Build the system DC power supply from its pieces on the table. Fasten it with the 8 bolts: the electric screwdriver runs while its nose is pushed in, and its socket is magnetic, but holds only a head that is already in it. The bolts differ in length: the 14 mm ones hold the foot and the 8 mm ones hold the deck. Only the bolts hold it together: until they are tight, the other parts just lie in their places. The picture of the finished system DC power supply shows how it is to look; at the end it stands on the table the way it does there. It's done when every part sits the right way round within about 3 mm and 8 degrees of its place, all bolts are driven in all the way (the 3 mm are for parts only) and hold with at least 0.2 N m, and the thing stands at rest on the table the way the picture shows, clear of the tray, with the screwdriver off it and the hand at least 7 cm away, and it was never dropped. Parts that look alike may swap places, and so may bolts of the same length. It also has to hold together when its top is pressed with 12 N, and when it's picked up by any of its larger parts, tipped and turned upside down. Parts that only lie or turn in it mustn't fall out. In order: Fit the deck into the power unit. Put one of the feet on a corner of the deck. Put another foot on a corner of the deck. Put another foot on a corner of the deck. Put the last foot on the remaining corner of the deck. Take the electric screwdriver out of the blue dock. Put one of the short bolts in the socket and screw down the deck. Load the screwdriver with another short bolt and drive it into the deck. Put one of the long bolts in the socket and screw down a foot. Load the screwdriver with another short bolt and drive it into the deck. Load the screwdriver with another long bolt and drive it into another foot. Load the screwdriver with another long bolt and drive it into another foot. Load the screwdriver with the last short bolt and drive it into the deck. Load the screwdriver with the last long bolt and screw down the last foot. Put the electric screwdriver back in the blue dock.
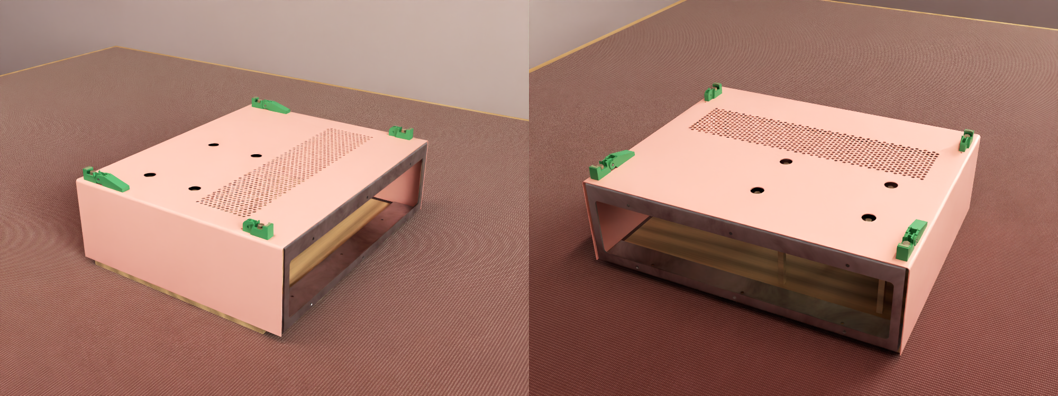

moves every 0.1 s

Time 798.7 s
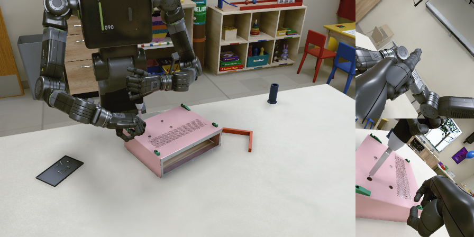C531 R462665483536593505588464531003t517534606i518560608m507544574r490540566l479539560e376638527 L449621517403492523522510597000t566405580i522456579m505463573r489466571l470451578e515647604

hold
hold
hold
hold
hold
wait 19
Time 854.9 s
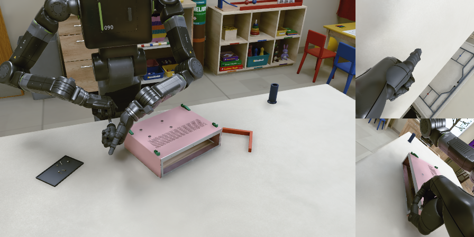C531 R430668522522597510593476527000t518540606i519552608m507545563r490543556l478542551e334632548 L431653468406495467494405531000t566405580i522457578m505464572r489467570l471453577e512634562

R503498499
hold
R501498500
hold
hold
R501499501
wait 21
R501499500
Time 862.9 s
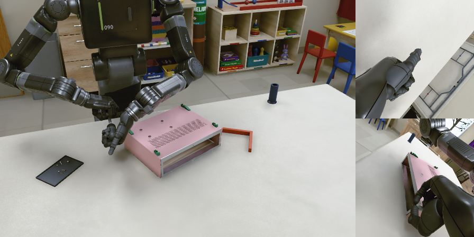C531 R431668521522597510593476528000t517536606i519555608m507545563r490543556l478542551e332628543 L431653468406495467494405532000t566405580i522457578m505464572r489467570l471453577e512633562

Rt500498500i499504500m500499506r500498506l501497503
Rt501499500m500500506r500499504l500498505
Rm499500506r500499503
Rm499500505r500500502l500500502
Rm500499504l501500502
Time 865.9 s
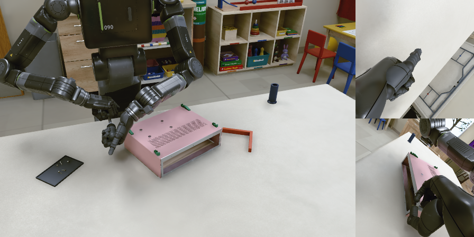C531 R431668521522597510593476528001t518535606i518559608m506543574r490540566l479539559e332628543 L431653468406495467494405531000t566405580i522457578m505464572r489467570l471453577e512633562

hold
hold
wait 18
L501498500
L502496494
L502492490499501500500
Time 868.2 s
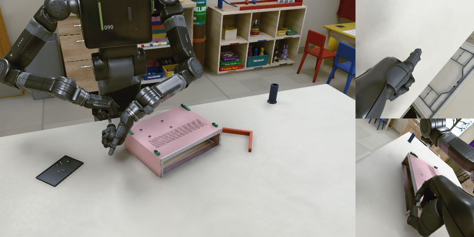C531 R431668521522597510593476528001t518535606i518559608m506543574r490540566l479539559e332628543 L431652466406495467494405532000t566405580i522457578m505464572r489467570l471453577e511633562

L502485492495504500500
L502478497491506501500
L504471499486508501500
L505468501483508501500
L508467502482508501500
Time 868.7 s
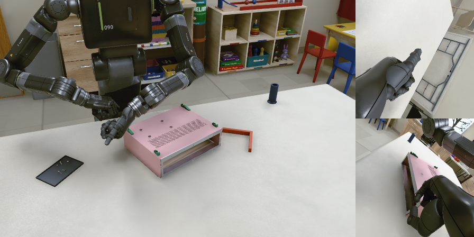C531 R431668521522597510593476528001t518535606i518559608m506543574r490540566l479539559e332628543 L432640465403487480500415553000t566405580i522457578m505464572r489467570l471453577e512631560

L511469502482507500500
L514470501481506500500
R500498503 L515471502481505500500
R497495509 L517473503481504500500
R497493510501502500500 L519475505481503500500
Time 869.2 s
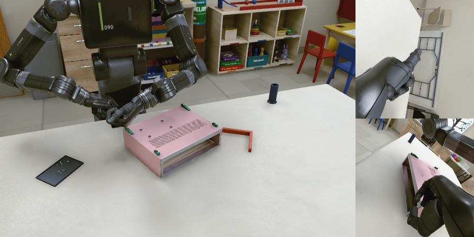C531 R430667523522597510593476527001t518535606i518559608m506543574r490540566l479539559e331627543 L440626466402483494506437578000t566405580i522457578m505464572r489467570l471453577e516631561

R502493498502507501500 L521478506480502500500
R508496482503511501500 L522480506480501499500
R516503468504515502500 L524482506480500499500
R520508463505517502500t500499500i500501499 L525482507480499498500
R522510461505518502500 L525485507481498498500
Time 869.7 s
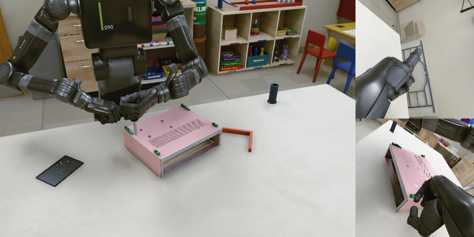C531 R436668510522597512597477503002t518535606i518560608m506543574r490540566l479539559e336630541 L451616469401485501505469595000t566405580i522457578m505464571r489467569l471453577e518634567

R522510461505518502500 L525485508480498498500
R522510460505518502500 L525487509480497497500
R522510460504517502500 L526488510481496497500
R521510460504518501500 L526490510481495497500
R520509460504518501500 L524496509483495497500
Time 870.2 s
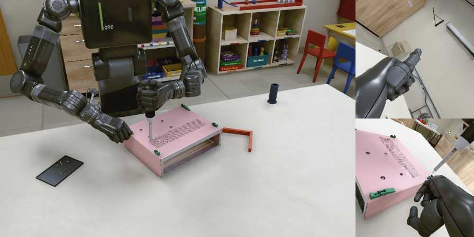C531 R447674490523596515594482471003t518534606i518560607m506544574r490540566l479539559e351636535 L464611473401490498498502600000t566405580i522457578m505464571r489467569l471454577e518638573

R519509462504517502500 L515509506488497497500
R518507464504516502500t500499500 L507517504494499498500
R514506472503513501500 L501513502r500499496e496503503
R509503481501509501500
R504501492500504501500
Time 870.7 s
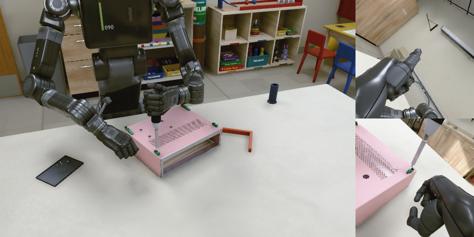C531 R455677476524596515586486450004t518533606i518560607m506544574r490540566l479539559e364638530 L467617474400491497496510599000t566405580i522457578m505465571r489467569l471454577e515640576

hold
R500499501
L500498501499500499500
hold
hold
hold
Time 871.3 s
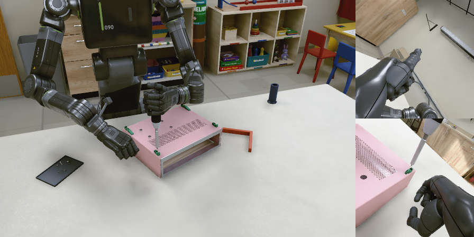C531 R455677475524596515586487450004t518533606i518560607m506544574r490540566l479539559e365637529 L467617474400491497496511599000t566405580i522457578m505465571r489467569l471454577e515640576

hold
hold
hold
hold
hold
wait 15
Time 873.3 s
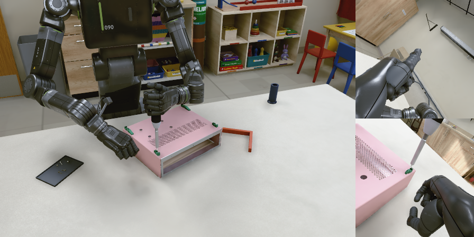C531 R455677476524596515586486450004t518533606i518560607m506544574r490540566l479539559e365637529 L467617474400491497496511599000t566405580i522457578m505465571r489467569l471454577e515640576

hold
hold
hold
hold
hold
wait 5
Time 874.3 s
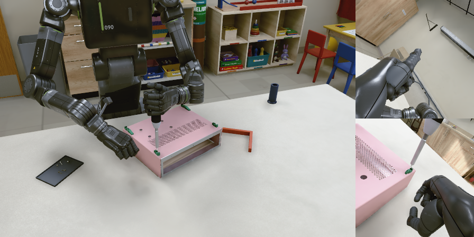C531 R455677476524596515586486450004t518533606i518560607m506544574r490540566l479539559e365637529 L467617474400491497496511599000t566405580i522457578m505465571r489467569l471454577e515640576

hold
hold
hold
hold
hold
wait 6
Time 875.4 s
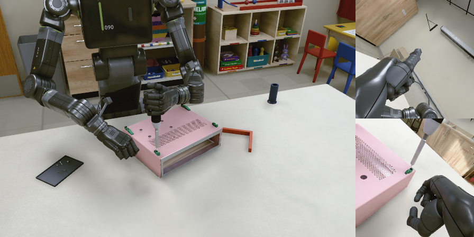C531 R455677476524596515586486450004t518533606i518560607m506544574r490540566l479539559e365637529 L467617474400491497496511599000t566405580i522457578m505465571r489467569l471454577e515640576

hold
hold
hold
hold
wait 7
L500500501
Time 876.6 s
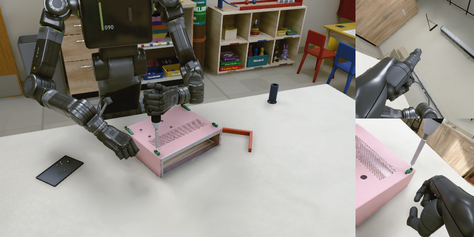C531 R455677476524596515586486450004t518533606i518560607m506544574r490540566l479539559e365637529 L467617474400491497496511599000t566405580i522457578m505465571r489467569l471454577e515640576

L499503500
L499504500
L500504500
L500502501
hold
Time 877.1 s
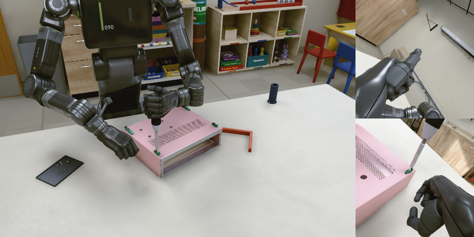C531 R455677476524596515586486450004t518533606i518560607m506544574r490540566l479539559e365637529 L467619473400491497496511599000t566405580i522457578m505465571r489467569l471454577e514641576

L499499501
L500500501
L500500501
L500501501
L500502501
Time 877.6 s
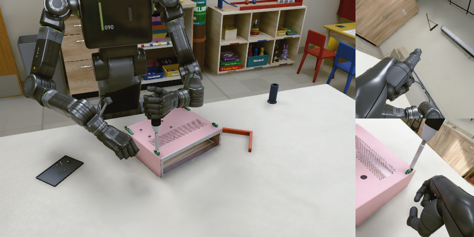C531 R455677476524596515586486450004t518533606i518560607m506544574r490540566l479539559e365637529 L467620473400491497496511599000t566405580i522457578m505465571r489467569l471454577e514641576

L501502501
L501501501
L500501501
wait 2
L500499501
L500500501
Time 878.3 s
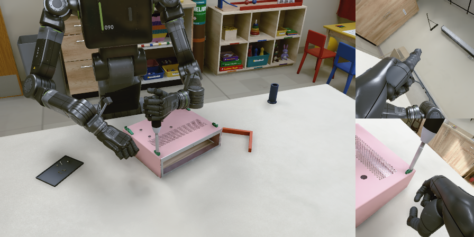C531 R455677476524596515586486450004t518533606i518560607m506544574r490540566l479539559e365637529 L467621473400492497496511599000t566405580i522457578m505465571r489467569l471454577e513641576

hold
L500498501
hold
hold
Li500500496
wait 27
L500500501
L500503501
L499505501
L499506501
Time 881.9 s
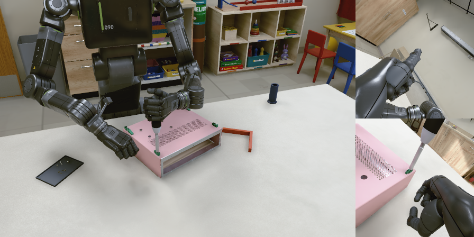C531 R455677476524596515586486450004t518533606i518560607m506544574r490540566l479539559e365637529 L467621473400492497496511599000t566405580i522457578m505465571r489467569l471454577e513641576

L499505501
L499504501
hold
L500505501
hold
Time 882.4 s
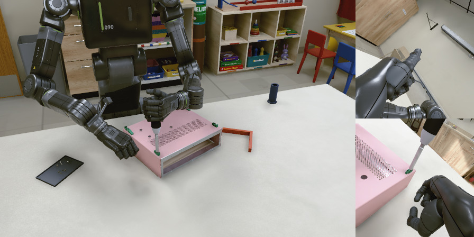C531 R455677476524596515586486450004t518533606i518560607m506544574r490540566l479539559e365637529 L467622473400493497496511599000t566405580i522457578m505465571r489467569l471454577e513641576

hold
hold
L501505501
hold
Lm500499495
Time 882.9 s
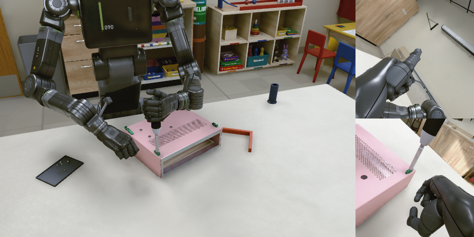C531 R455677476524596515586486450004t518533606i518560607m506544574r490540566l479539559e365637529 L467622473400493497496512599000t566405580i522457578m505465571r489467569l471454577e513641576

Lr500499496
hold
hold
hold
L500504501
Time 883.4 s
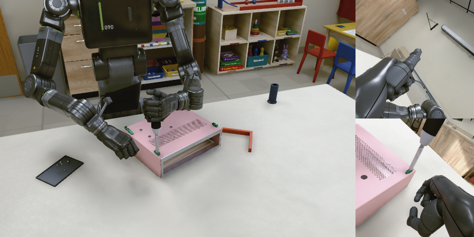C531 R455677476524596515586486450004t518533606i518560607m506544574r490540566l479539559e365637529 L467622473400493497496512599000t566405580i522458578m505465571r489467569l471454577e513641576

Le478507500
L500505501
hold
hold
hold
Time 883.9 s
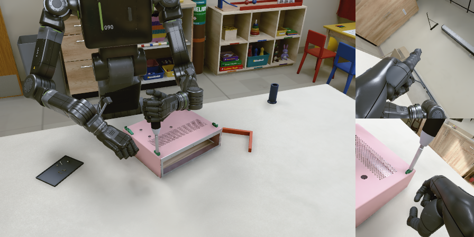C531 R455677476524596515586486450004t518533606i518560607m506544574r490540566l479539559e365638529 L466623473400493497496512599000t566405580i522458578m505465571r489467569l471454577e508643575

hold
L501505501
hold
hold
hold
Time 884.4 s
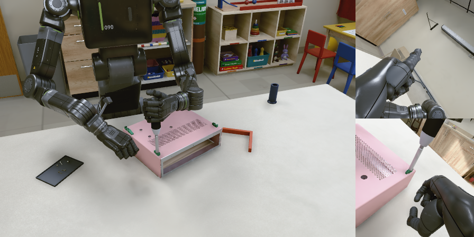C531 R455677476524596515586486450004t518533606i518560607m506544574r490540566l479539559e365637529 L467623473400493497496512599000t566405580i522458578m505465571r489467569l471454577e508643575

L500505501
hold
hold
hold
L501505501
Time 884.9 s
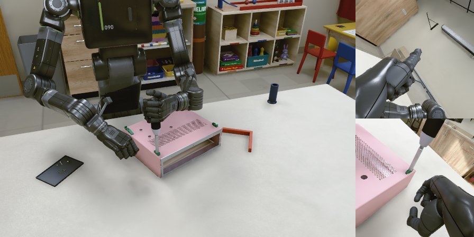C531 R455677476524596515586486450004t518533606i518560607m506544574r490540566l479539559e365638529 L466623473400493497496512599000t566405580i522458578m505465571r489467569l471454577e508643575

hold
hold
hold
L500505501
hold
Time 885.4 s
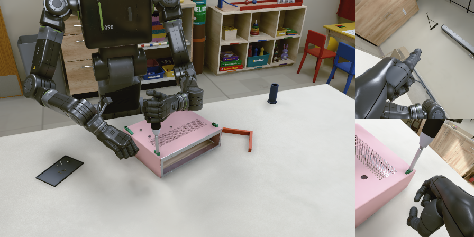C531 R455677476524596515586486450004t518533606i518560607m506544574r490540566l479539559e365638529 L466623473400493497496512599000t566405580i522458578m505465571r489467569l471454577e508643575

L501505501
L501505501
hold
hold
L500505501
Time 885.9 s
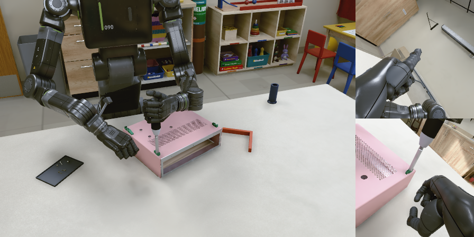C531 R455677476524596515586486450004t518533606i518560607m506544574r490540566l479539559e365638529 L466623473400493497496512599000t566405580i522458578m505465571r489467569l471454577e508643575

hold
L501505501
L501505501
hold
hold
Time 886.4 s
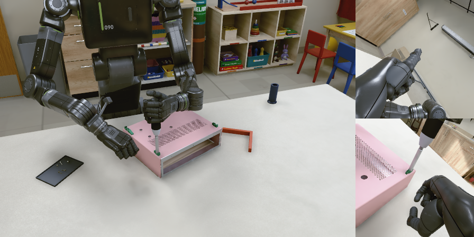C531 R455677476524596515586486450004t518533606i518560607m506544574r490540566l479539559e365638529 L466624473400493496496512599000t566405580i522457578m505465571r489467569l471454577e507643576

hold
hold
Le477504499
hold
hold
